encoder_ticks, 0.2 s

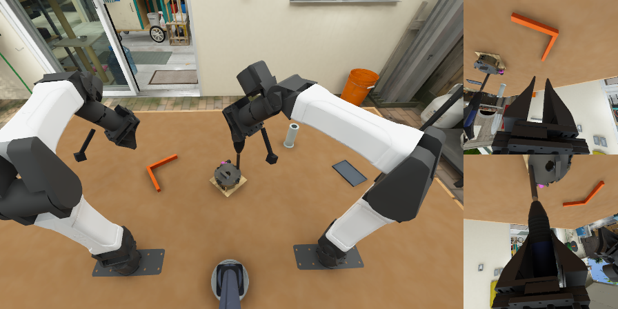R joints 41 0 88 49 89 -1, 358 -39 985, 50 45 -74, -67 74 0, 37. L joints -12 0 91 74 64 -59, 372 322 944, 32 -39 -86, 78 63 1, 21. Camera -82 -2 1403, 66 -2 -75, -3 -100 0
2513,2051,3052,2608,3060,2039,37,1916,2053,3078,2887,2773,1375,21

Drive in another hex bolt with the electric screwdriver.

2516,2051,3031,2625,3062,2039,27,1916,2053,3078,2887,2773,1375,21
